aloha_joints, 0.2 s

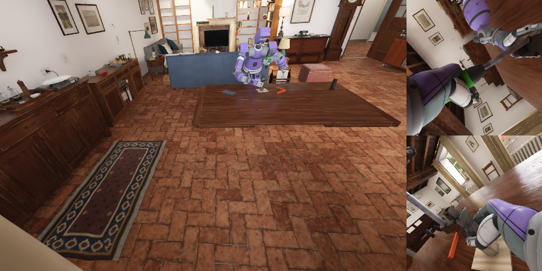R joints 76 18 -27 61 102 -53 8, 656 -17 856, -19 95 -26, 98 20 0, 30, tips 16 24 124, 21 68 125, 4 69 125, -12 70 122. L joints 92 21 -34 90 76 -48 -108, 688 -14 1068, 93 -35 -11, 36 93 9, 0, tips 14 -39 123, 18 -47 124, 7 -40 76, -10 -39 73. Torso joints 322. Base. Camera 2657 -526 1571, -80 -9 -59, -7 100 -5
[1.610, 0.368, -0.594, 1.573, 1.318, -0.844, -1.886, 0.00, 0.014, -0.039, 0.123, 0.018, -0.047, 0.124, 0.007, -0.040, 0.076, -0.010, -0.039, 0.073, 1.334, 0.321, -0.477, 1.068, 1.782, -0.923, 0.132, 0.31, 0.016, 0.024, 0.124, 0.021, 0.068, 0.125, 0.004, 0.069, 0.125, -0.012, 0.070, 0.122, 0.322, 0.000, 0.000, 0.000]

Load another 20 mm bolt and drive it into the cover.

[1.613, 0.368, -0.596, 1.572, 1.315, -0.846, -1.879, 0.00, 0.023, -0.065, 0.111, 0.022, -0.023, 0.111, 0.007, -0.041, 0.071, -0.010, -0.041, 0.066, 1.329, 0.321, -0.480, 1.068, 1.779, -0.926, 0.131, 0.15, 0.014, 0.037, 0.121, 0.020, 0.057, 0.123, 0.004, 0.062, 0.122, -0.012, 0.068, 0.122, 0.322, 0.000, 0.000, 0.000]
